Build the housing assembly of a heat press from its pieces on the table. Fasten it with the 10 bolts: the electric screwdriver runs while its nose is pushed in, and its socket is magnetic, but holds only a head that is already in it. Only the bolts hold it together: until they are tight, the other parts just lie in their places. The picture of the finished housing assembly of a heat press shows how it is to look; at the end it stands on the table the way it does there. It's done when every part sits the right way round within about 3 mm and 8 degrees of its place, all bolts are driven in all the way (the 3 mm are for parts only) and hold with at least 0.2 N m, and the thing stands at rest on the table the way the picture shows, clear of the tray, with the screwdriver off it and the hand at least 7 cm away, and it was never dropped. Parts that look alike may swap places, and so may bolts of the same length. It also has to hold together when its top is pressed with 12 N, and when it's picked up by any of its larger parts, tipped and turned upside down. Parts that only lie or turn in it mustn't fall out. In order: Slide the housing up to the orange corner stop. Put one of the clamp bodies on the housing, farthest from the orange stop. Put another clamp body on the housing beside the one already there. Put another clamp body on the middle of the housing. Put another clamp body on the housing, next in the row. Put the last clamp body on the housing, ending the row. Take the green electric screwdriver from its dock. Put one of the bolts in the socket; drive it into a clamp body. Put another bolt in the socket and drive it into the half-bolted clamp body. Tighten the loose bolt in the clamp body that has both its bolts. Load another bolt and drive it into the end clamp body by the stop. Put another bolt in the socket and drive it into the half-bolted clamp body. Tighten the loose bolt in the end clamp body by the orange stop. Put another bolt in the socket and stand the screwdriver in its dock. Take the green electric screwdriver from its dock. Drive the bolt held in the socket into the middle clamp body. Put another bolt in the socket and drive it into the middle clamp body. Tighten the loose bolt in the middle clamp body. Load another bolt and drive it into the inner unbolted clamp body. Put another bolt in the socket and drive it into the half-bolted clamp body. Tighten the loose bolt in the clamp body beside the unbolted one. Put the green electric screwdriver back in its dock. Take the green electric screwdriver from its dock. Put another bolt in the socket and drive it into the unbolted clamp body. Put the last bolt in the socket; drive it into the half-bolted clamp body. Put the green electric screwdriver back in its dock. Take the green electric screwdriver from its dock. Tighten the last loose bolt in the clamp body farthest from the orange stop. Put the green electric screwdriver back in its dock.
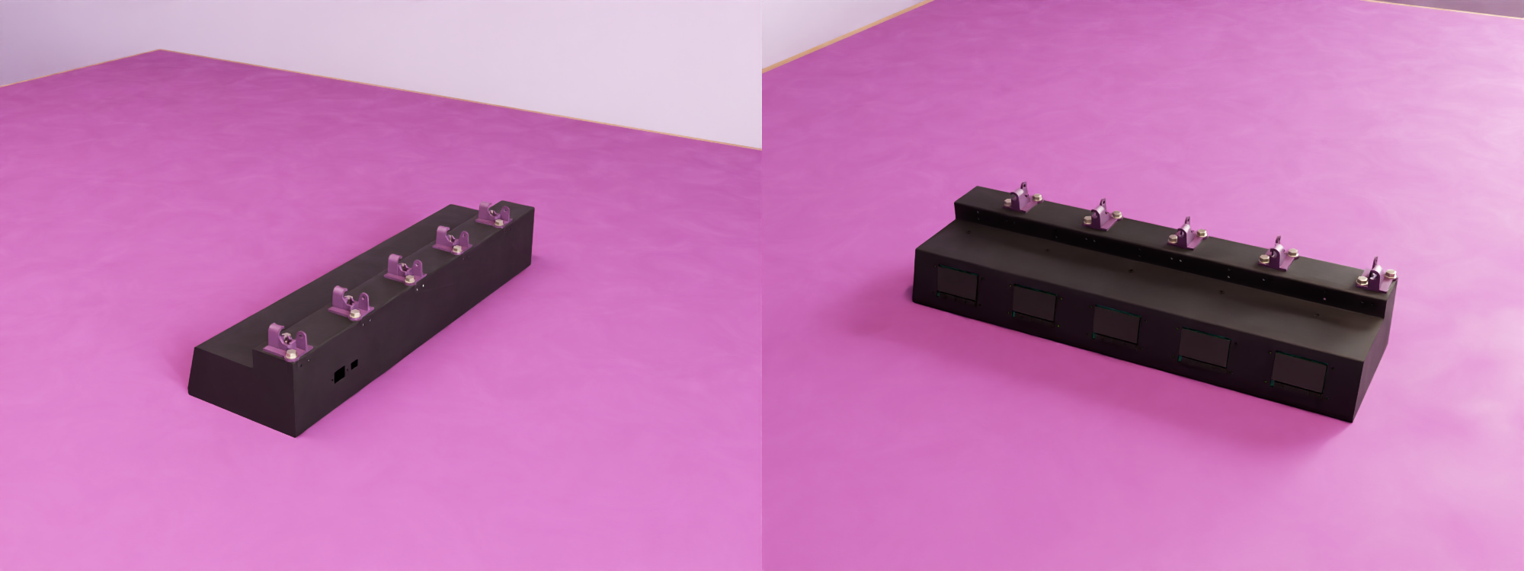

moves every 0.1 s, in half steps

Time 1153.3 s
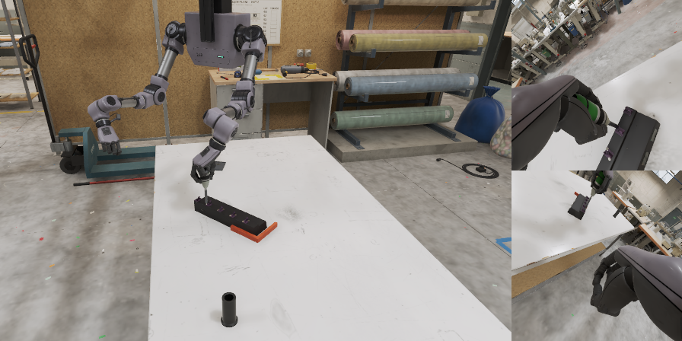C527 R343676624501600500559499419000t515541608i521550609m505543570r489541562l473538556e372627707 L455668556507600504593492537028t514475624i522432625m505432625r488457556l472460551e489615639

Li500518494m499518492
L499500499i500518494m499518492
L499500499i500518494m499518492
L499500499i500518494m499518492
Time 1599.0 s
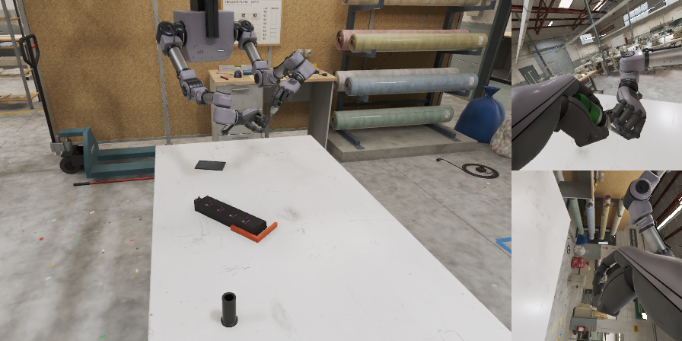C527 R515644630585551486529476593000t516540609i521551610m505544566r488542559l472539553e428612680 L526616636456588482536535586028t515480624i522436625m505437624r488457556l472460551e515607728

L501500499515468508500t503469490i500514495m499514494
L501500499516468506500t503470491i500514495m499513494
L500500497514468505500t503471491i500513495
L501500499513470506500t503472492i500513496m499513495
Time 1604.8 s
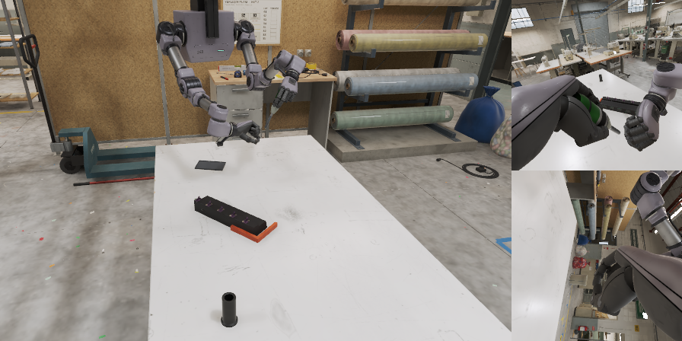C527 R510657628585551486529476593000t516541608i521550609m505544570r489540562l473538556e426609676 L526616635455587481493518598029t515480624i522436625m505436624r488457556l472460551e505612728

Li500514495
Li500514495m499514494
Lt503470491i500514495m499514494
Lt504470491i500514495m499514494
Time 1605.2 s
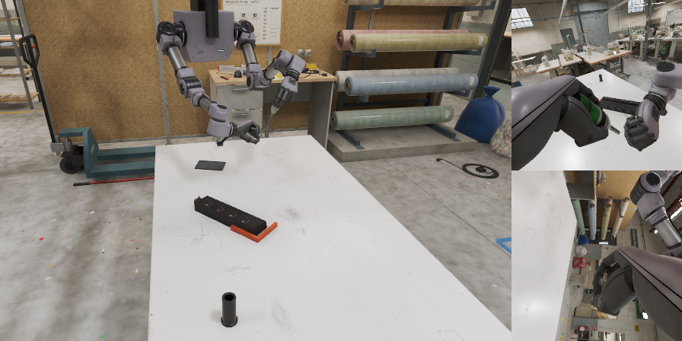C527 R510657628585551486529476593000t516541608i521550609m505544570r489540562l473538556e426609676 L526616635455587481493518598029t514480624i522436625m505436624r488457556l472460551e505612728

Li500514495m499514494
Li500514495m499514494
Li500514495m499514494
Li500514495
Li500514495
Li500514495
Lt503471491i500514495
Li500514495
Li500514495
Lt503470491i500514495m499514494
Li500514495m499514494
Li500514495m499514494
Li500514495m499514494
Li500514495m499514494
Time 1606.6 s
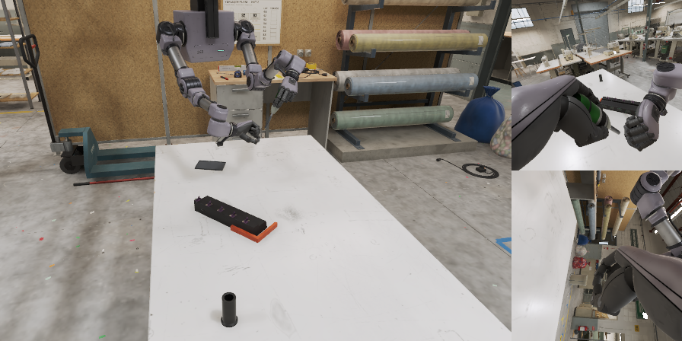C527 R510657628585551486529476593000t516541608i521550609m505544570r489540562l473538556e426609676 L526616635455587481493518598029t515480624i522436625m505436624r488457556l472460551e505612728

Li500514495m499514494
Li500514495m499514494
Li500514495
Lt504471491i500514495
Li500514495
Li500514495
Lt503470491i500514495m499514494
Li500514495m499514494
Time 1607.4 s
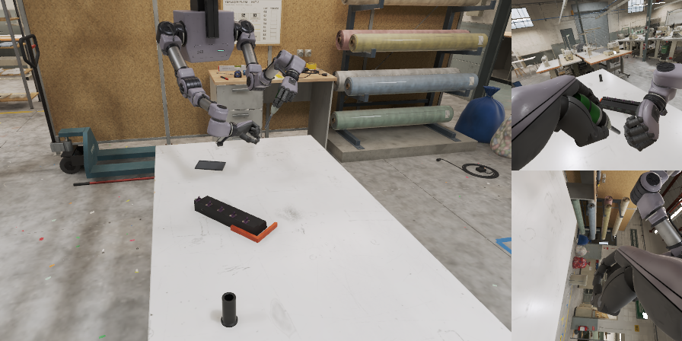C527 R510657628585551486529476593000t516541608i521550609m505544570r489540562l473538556e426609676 L526616635455587481493518598029t515480624i522436625m505436624r488457556l472460551e505612728

Li500514495m499514494
Li500514495m499514494
Li500514495m499514494
Li500514495m499514494
Li500514495m499514494
Li500514495m499514494
Li500514495
Li500514495
Li500514495
Li500514495
Li500514495
Li500514495
Li500514495
Li500514495
Li500514495
Li500514495
Li500514495
Li500514495
Li500514495
Li500514495
Li500514495
Li500514495
Li500514495
Li500514495
Li500514495
Li500514495
Li500514495
Li500514495
Li500514495
Li500514495
R497500500 L504500501i500514495
R493502499503504503500 L512504508501496499500i500514495
R484506499506508505500 L521512516504492496500i500514495
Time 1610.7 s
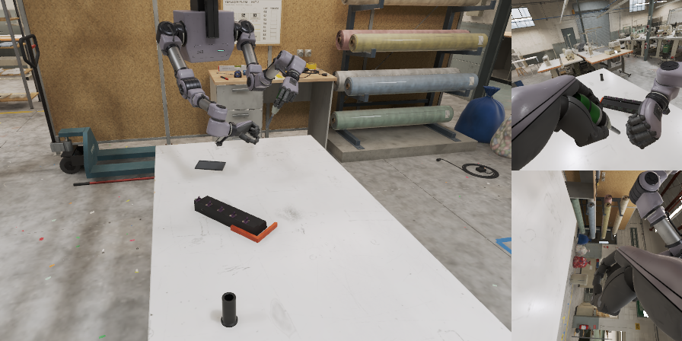C527 R509657628584552486531475592000t516541608i521550609m505544570r489540562l473538556e425610677 L528616636456588480491518598029t515480624i522436625m505436624r488457556l472460551e505613728

R470508500509514511500 L534520525505488494500i500514495
R459512504514518515500 L547524532505486494500i500514495
R452514508516522518500 L556526537508484494500i500514495
R451514510516524518500 L560526538510482492500i500514495
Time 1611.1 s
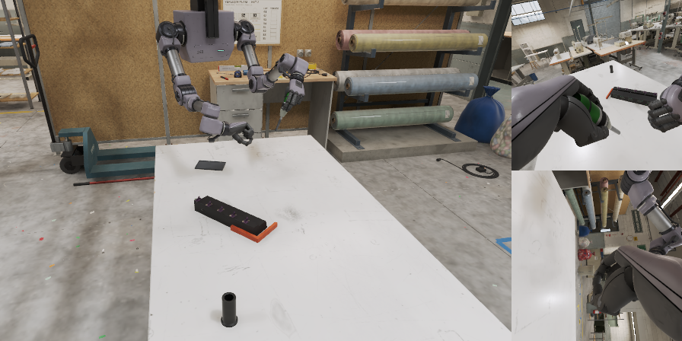C527 R499660629574564480547471583000t516541608i521550609m505544570r489540562l473538556e418621685 L539622644463591481481513597029t515480624i522436625m505436624r488457556l472460551e508616733

R451514507515524519500 L560526541510480492500i500514495
R452514505515524519500 L557526541510480492500i500514495
R452512502518524519500 L560528541508480491500i500514495m499514494
R452512502518524519500 L559528539508482491500i500514495m499514494
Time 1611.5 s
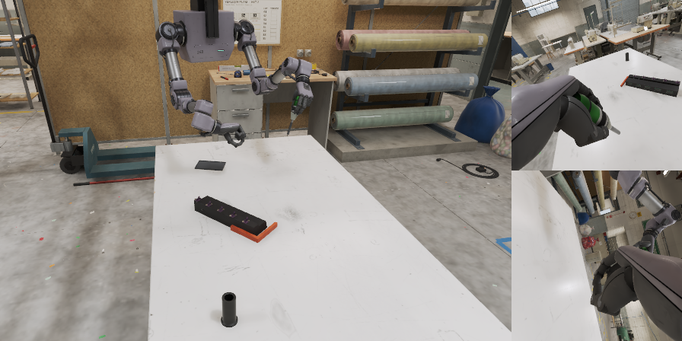C527 R488663630560576477565469569000t516541608i521550609m505544570r489540562l473538556e410629693 L552629653471594481467509594029t515480624i522436625m505436624r488457556l472460551e512620740

R452514502518524519500 L557530538510482492500i500514495m499514494
R453514504516524518500 L556528537510480492500i500514495m499514494
R455514502515522519500 L554528538508480491500i500514495m499514494
R452514502517522520500 L556528540508480491500i500514495m499514494
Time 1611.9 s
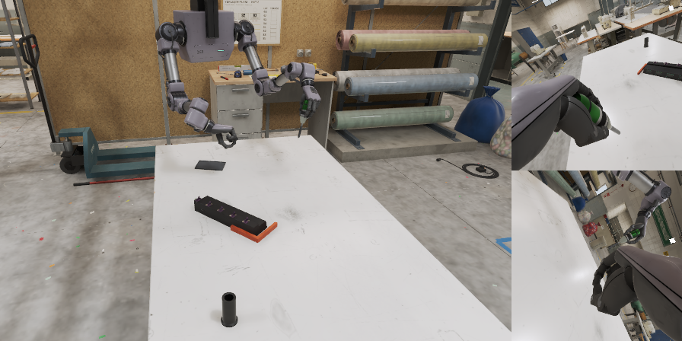C527 R477667630544587478581472552000t516541608i521550609m505544570r489540562l473538556e404633698 L564636661479596484454505589029t515480624i522436625m505436624r488457556l472460551e516623746

R453514504518524519500 L557528538510482492500i500514495m499514494
R455514505516524518500 L557530535508482494500i500514495m499514494
R453514504515524519500 L559532537508480491500i500514495m499514494
R452516502517524520500 L562534539508480491500i500514495m499514494
